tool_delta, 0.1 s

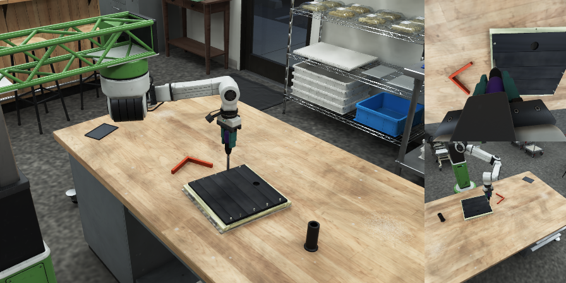R 60 906 1596, 0 100 1, 64 1 -77, 35. Base. Camera 1077, 0 49 87, 100 1 0

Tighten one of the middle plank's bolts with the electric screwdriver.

R493499485499500500465
